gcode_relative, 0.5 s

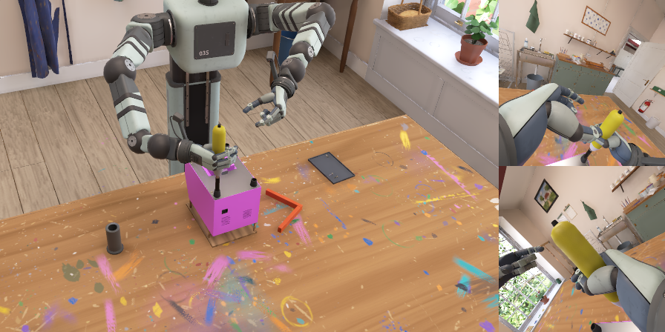R 688 -134 332, 2 100 5, 100 -2 1, 0, tips 11 47 97, 17 37 102, 4 33 100, -10 37 101. L 676 -84 420, 10 -94 -34, -99 -11 1, 35, tips 13 -6 104, 13 -72 105, 5 -37 62, -8 -34 55. Base. Camera 1753 -579 1218, -71 32 -63, 37 93 7

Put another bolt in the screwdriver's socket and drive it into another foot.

T1 G91 G1 X0.0 Y0.0 Z0.0 A0.0 B0.0 C0.0 S0.4
T2 G91 G1 X0.0 Y0.0 Z0.0 A0.0 B0.0 C0.0 S35.4
